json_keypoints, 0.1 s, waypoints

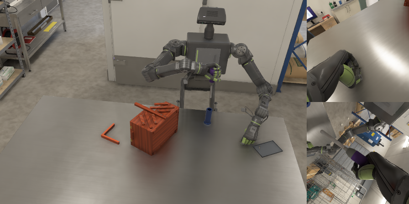R 471 48 1162, 50 84 -19, -86 48 -16, 0, tips 35 60 105, 20 35 71, 5 35 71, -9 31 66, -22 38 54. L 555 216 757, -5 -29 -96, -95 29 -4, 0, tips 17 -36 106, 18 -59 108, 7 -43 74, -10 -40 66, -21 -39 60. Base. Camera 1958 -255 2090, -80 -4 -60, -7 100 1
{"right": {"points": [410.9, -52.9, 1185.2, 479.8, 43.5, 1163.6, 462.5, 53.0, 1160.4], "thumb": [35.0, 59.8, 104.8], "index": [19.5, 34.6, 71.1], "middle": [5.3, 34.6, 71.1], "ring": [-9.1, 30.8, 66.5], "little": [-22.0, 37.5, 54.4]}, "left": {"points": [560.4, 250.8, 871.3, 545.4, 218.8, 756.2, 564.6, 212.9, 757.1], "thumb": [17.2, -35.9, 106.2], "index": [18.4, -58.5, 107.5], "middle": [6.6, -43.4, 74.0], "ring": [-9.8, -40.3, 66.3], "little": [-21.1, -39.0, 59.6]}, "base": [0.0, 0.0, 0.000]}

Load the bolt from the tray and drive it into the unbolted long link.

{"right": {"points": [410.4, -52.8, 1185.4, 479.3, 43.7, 1164.4, 461.4, 53.6, 1161.1], "thumb": [34.4, 62.9, 103.2], "index": [20.7, 48.5, 59.1], "middle": [5.4, 42.4, 54.9], "ring": [-10.0, 41.7, 50.3], "little": [-20.7, 37.8, 54.4]}, "left": {"points": [560.8, 251.0, 869.6, 545.7, 219.3, 754.4, 564.8, 213.7, 755.2], "thumb": [17.3, -36.0, 105.8], "index": [18.4, -56.5, 107.0], "middle": [6.6, -43.7, 74.0], "ring": [-9.9, -40.4, 66.1], "little": [-20.8, -38.9, 60.0]}, "base": [0.1, 0.0, 0.000]}
